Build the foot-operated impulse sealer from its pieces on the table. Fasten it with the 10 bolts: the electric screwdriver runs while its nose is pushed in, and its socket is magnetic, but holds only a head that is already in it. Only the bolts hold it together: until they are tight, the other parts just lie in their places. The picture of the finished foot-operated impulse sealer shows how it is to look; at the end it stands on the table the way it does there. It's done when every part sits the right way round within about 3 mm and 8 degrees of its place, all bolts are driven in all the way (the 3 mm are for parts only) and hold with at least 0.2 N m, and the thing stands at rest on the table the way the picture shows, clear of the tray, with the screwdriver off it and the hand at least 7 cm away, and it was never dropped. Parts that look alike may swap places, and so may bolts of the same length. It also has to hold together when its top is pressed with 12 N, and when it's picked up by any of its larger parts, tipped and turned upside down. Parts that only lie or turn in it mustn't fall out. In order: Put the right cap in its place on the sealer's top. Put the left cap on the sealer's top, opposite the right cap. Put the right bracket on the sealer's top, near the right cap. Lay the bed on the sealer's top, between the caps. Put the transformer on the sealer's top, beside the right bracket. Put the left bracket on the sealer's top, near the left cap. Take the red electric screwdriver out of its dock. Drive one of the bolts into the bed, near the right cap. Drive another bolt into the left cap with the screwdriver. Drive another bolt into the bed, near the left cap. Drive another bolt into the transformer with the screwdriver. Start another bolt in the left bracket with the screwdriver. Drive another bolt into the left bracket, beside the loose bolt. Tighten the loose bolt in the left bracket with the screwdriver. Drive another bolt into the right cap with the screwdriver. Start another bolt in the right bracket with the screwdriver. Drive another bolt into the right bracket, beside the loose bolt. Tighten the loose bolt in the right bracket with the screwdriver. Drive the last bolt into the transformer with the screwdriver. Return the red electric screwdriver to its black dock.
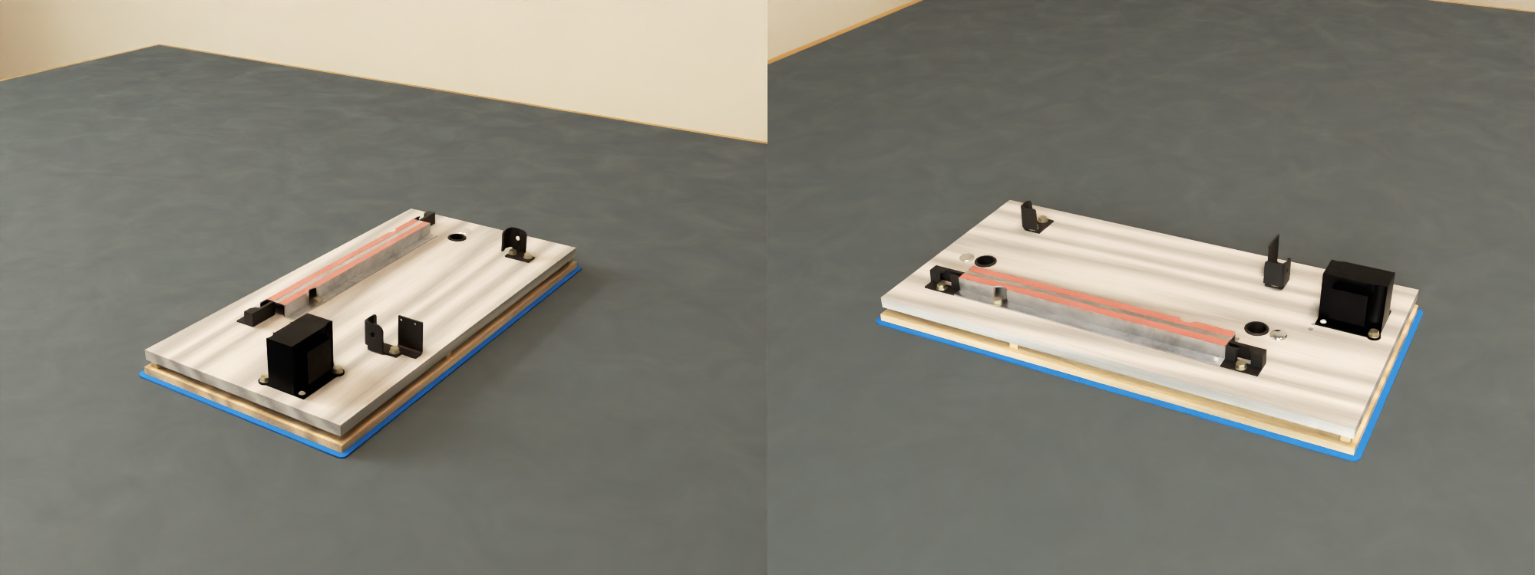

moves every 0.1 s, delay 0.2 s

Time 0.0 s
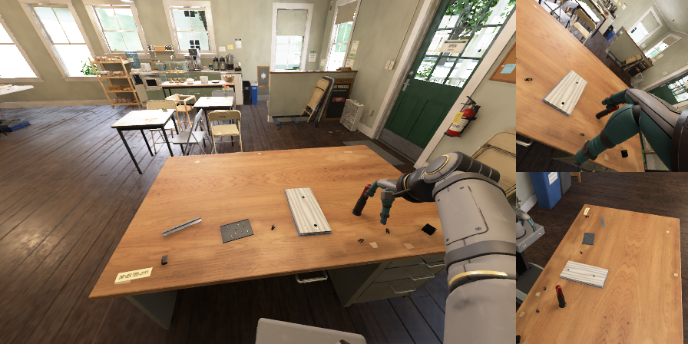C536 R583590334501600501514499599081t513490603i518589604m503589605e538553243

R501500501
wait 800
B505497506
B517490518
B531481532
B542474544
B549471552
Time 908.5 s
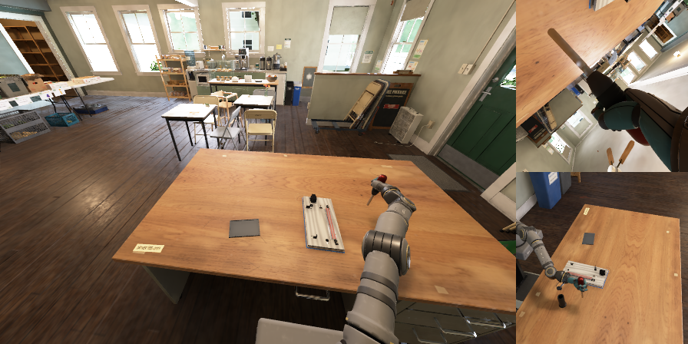C537 R650632405573507568432508573000t530555586i516530560m505529559e578605303

R505478470500495500500
R507473458500493501500i501507484
R508469448500492501500
R509468442500491501500
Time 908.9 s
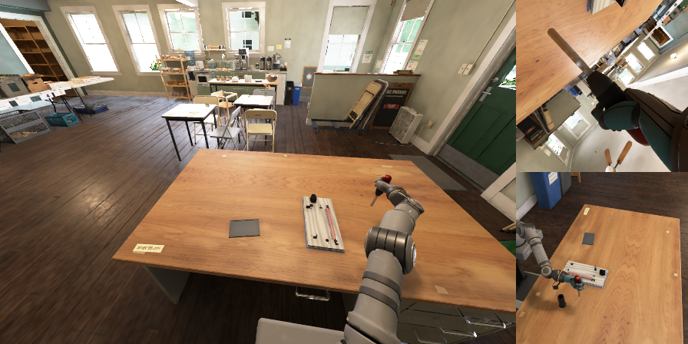C537 R651627398570506571429508570000t530555586i516530560m505529559e578597300

R509471441500490501500i502507485
R507483448500491501500
R506498457500493501500t498506496
R504509471
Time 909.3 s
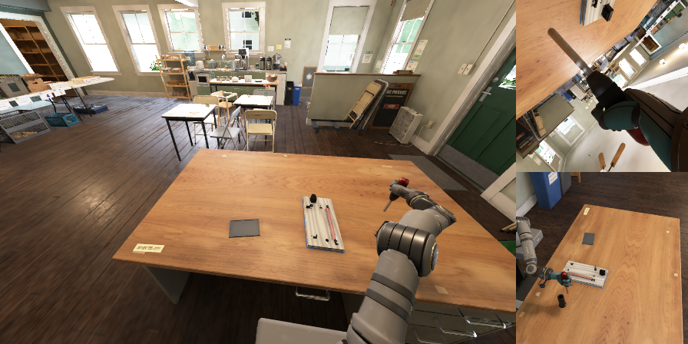C537 R653619382563506577423508563000t530555586i516530560m505529559e578587294

R503515484500497500500
R501515493
R500512497
R500507499t499506496
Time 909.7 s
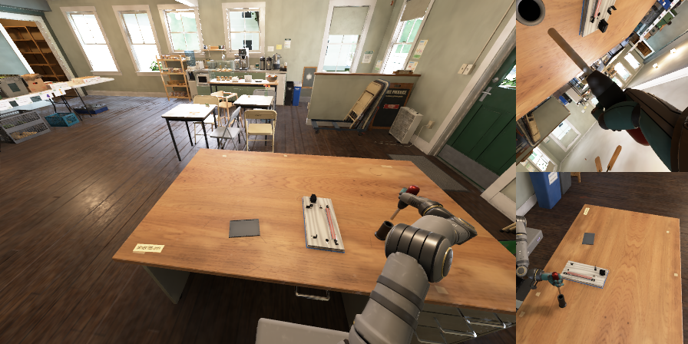C537 R654623375560506580420507560000t530555586i517530560m505529559e580586293

hold
hold
hold
hold
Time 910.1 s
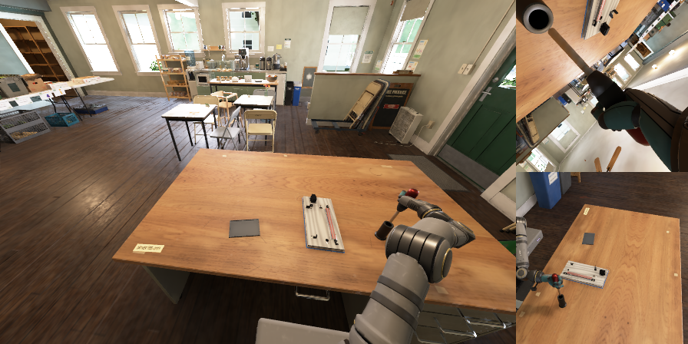C537 R654624375560506580420507560000t531555585i517530560m505529559e580587293

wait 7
Rm500511488
hold
hold
hold
hold
Rm500510487
hold
hold
Ri501507484
hold
hold
Rt498506497
hold
hold
R500501500
R500506500499500500500t497506496
R500513499
R500522500
R500529500
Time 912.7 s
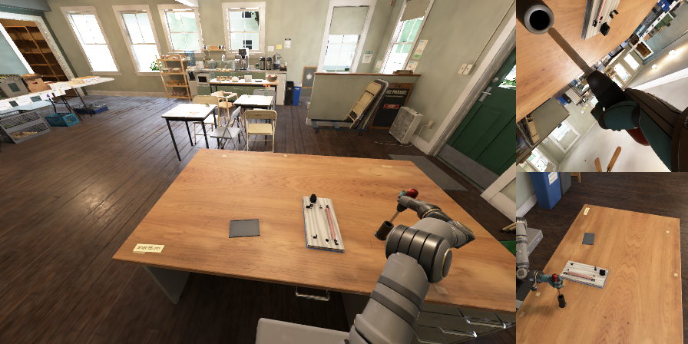C537 R654625375560506580420508560000t530555586i517530560m505529560e581588293

R500536501500500500500t498506496
R500540500
R500539500i501507485
R500535499
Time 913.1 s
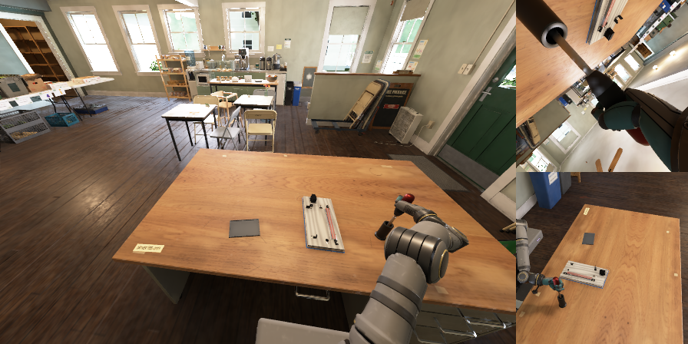C537 R654634375560506580420508559000t530555586i516530560m505529560e583592294

R499528500m499510486
R499520500
R499512500
hold
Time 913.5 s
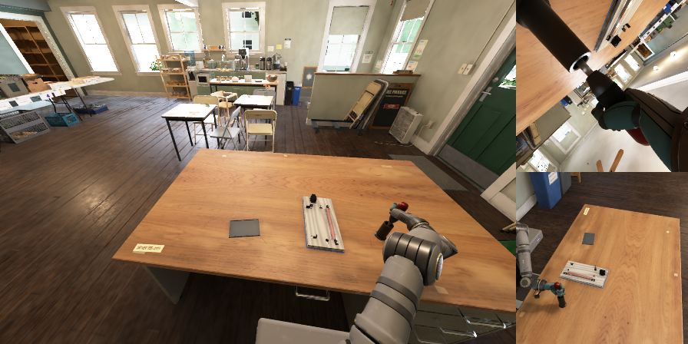C537 R654644375560506580420508559000t530555585i516530560m504529559e585598295

hold
hold
hold
Rm500510487
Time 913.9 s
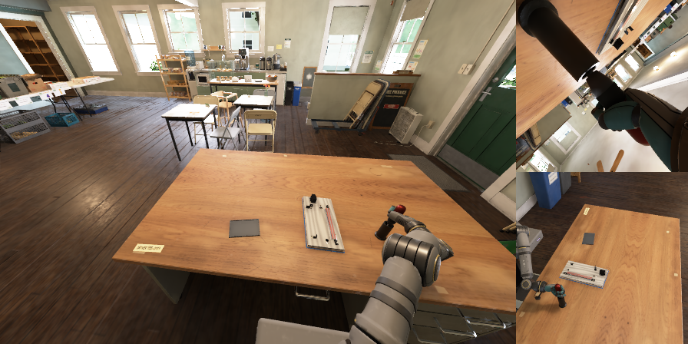C537 R654647375560506580420508560000t530555585i516530560m504529559e585599295

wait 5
R500500499
R500501499t499506497
R500502499
R500503500m501510487
R500504500
R500505500
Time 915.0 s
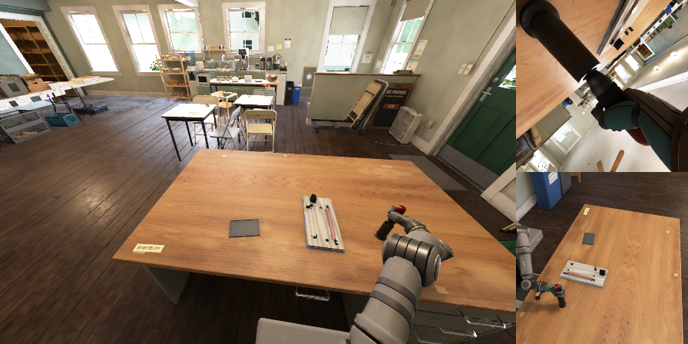C537 R654647375560506580420508560000t531555586i516530560m504529559e585599295

R500505500
R500504500
R500505499t498506495
R499505499m499510487
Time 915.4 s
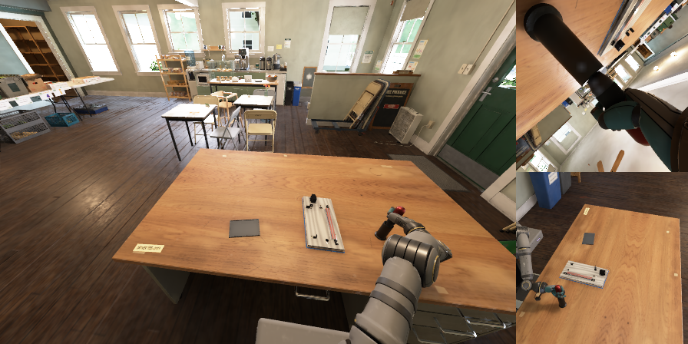C537 R654649375560506580420508559000t531554586i516530560m505529559e585600296

R500499500
R500498499
R500497499i502507485
hold
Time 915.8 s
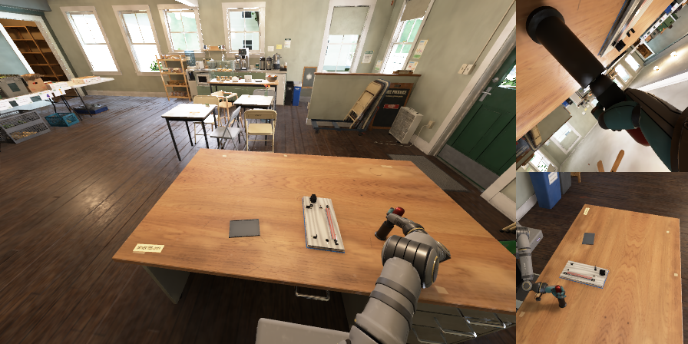C537 R654650375560506580420508560000t530555585i516530560m504529559e586601296

Rt498505497
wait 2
Rt499500501i500503496m500502498
Rt499495506i500501504m500502500
Rt496480516i501506527m500505515
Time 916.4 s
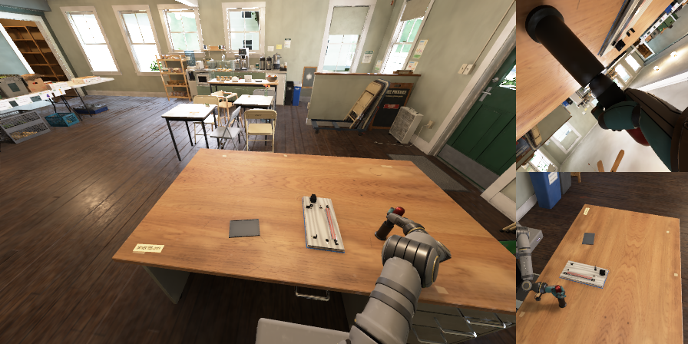C537 R654649375560505580420508560000t530555585i517530560m504529559e585600296

Rt490459519i502529543m499528538
Rt486449513i500552538m499553541
Rt486457504i498547519
R500500500500500500500t490472497i501530501m500536507
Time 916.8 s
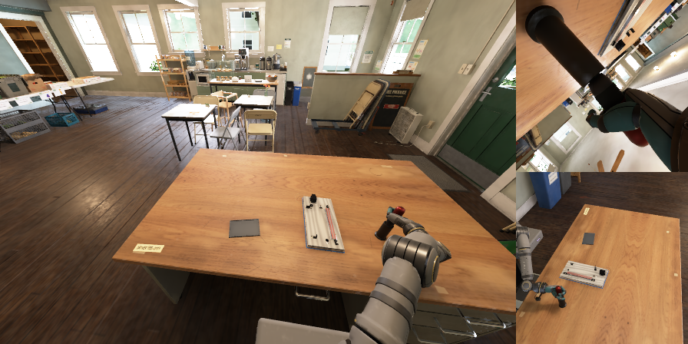C537 R654649375560506580420508560004t526526604i516544598m504541589e585600296

Ri501513498m500517500
Ri501508498m500509499
hold
R499500499
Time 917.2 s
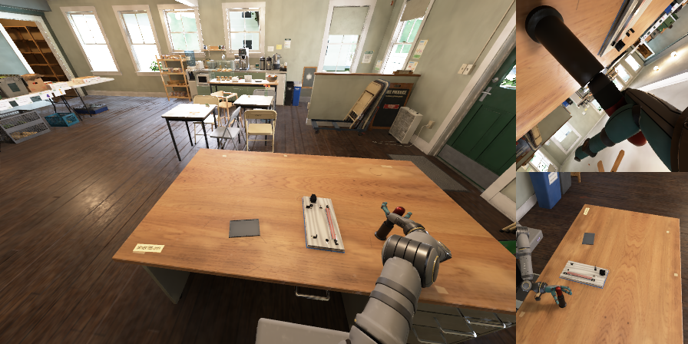C537 R654649375560506580420508560081t514491604i517586605m504587606e585600296

R496500495
R493499491
R489499485
R484498480
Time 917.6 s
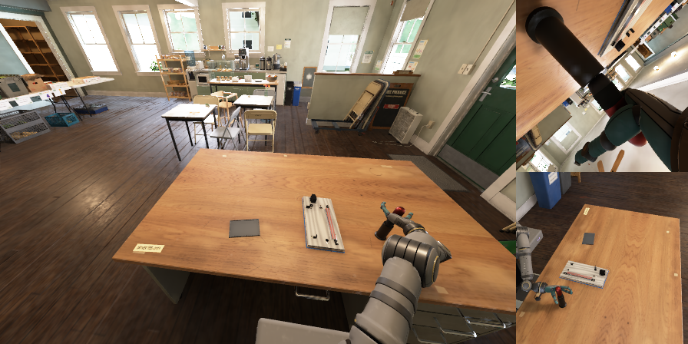C537 R653649374560506580420508560081t513490603i518589604m504590605e585599296

R479498474
R475496470
R474492467
R475488468
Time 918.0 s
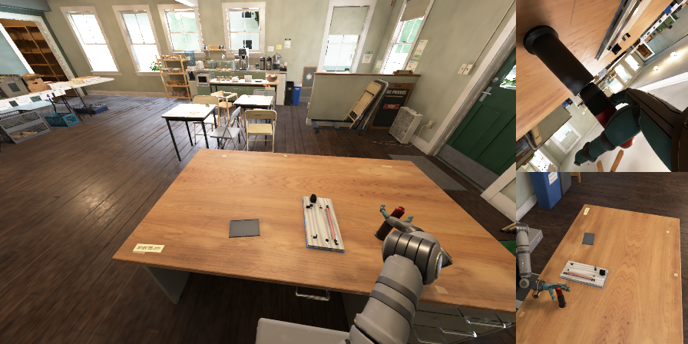C537 R649649368560506580420508560081t513490603i518589604m504590605e582592295

R478485472
R482483477
R487485483
R491487488
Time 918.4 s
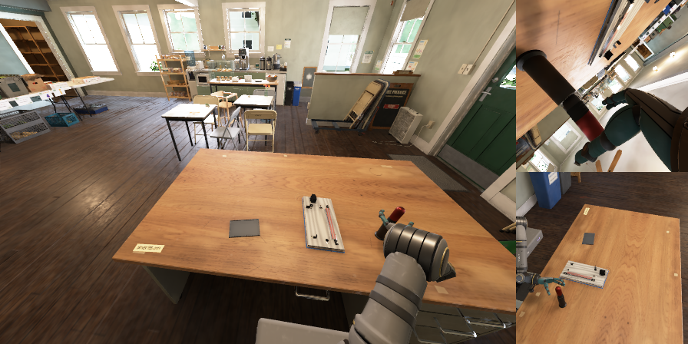C537 R642646359560506580420508560081t513490603i518589604m504590605e578584292

hold
R497496497
hold
hold
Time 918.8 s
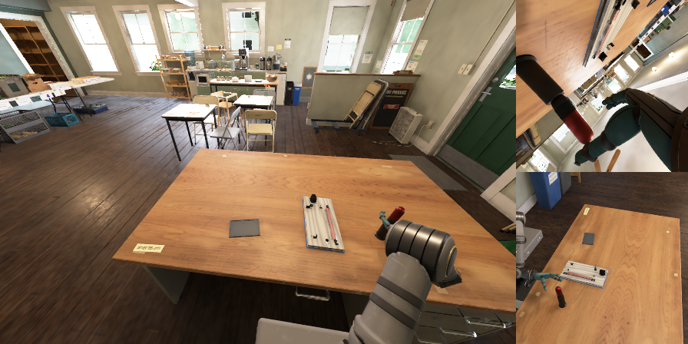C537 R639642355560506580420508560081t513490603i518589604m504590605e576580291

hold
hold
hold
hold
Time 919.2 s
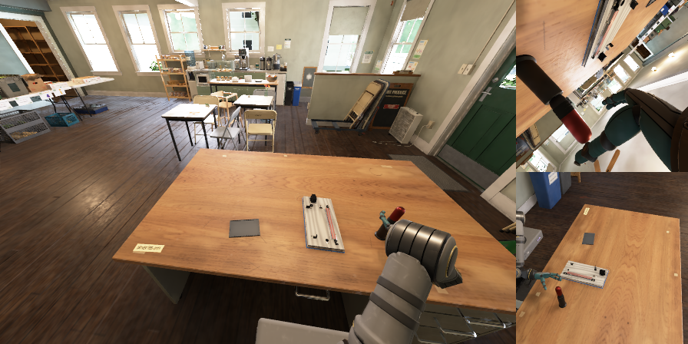C537 R638642355560506580420508560081t513490603i518589604m504590605e576580291

hold
hold
hold
hold
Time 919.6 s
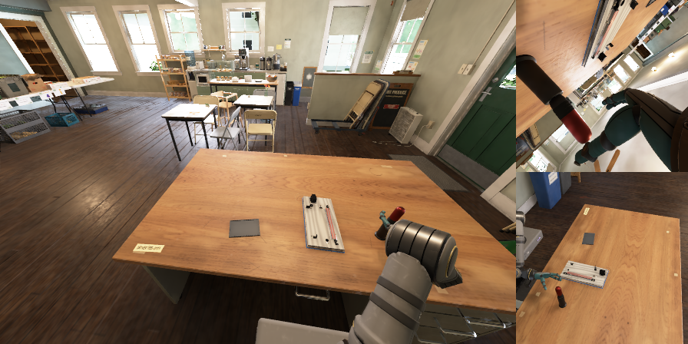C537 R638642355560506580420508560081t513490603i518589604m504590605e576580291

done
